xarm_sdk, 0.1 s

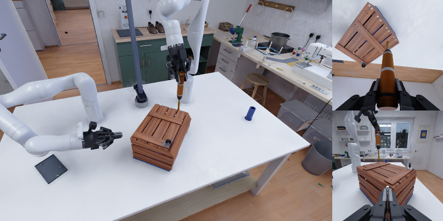R 423 -222 183, 0 99 -15, 100 0 0, 2. L 356 127 397, 47 7 -88, -14 99 0, 31. Camera 1016 -216 807, -71 29 -64, 36 93 3
right.set_servo_cartesian([423.4, -221.6, 182.9, 179.2, -81.4, 90.8])
right.set_gripper_position(22)
left.set_servo_cartesian([355.6, 126.6, 396.7, -179.9, 28.6, -171.9])
left.set_gripper_position(304)

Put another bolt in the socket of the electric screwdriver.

right.set_servo_cartesian([423.3, -221.7, 182.9, 179.2, -81.5, 90.8])
right.set_gripper_position(17)
left.set_servo_cartesian([367.5, 72.6, 401.2, -179.8, 28.7, -171.9])
left.set_gripper_position(11)
